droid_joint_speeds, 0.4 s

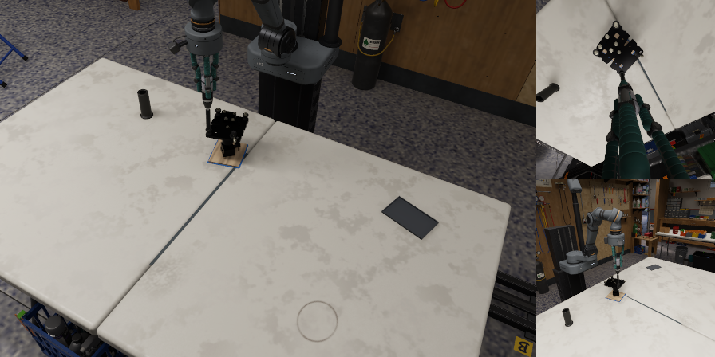R joints -22 31 20 72 -34 107 128, 562 -1 295, 0 0 -100, -14 99 0, 32. Torso joints 687. Base. Camera 1547 648 1098, -65 -29 -71, -44 90 4

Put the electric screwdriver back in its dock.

[0.00, 0.00, 0.00, 0.00, 0.00, 0.00, 0.00, 1.00, 0.000, 0.000, 0.000, 0.000]
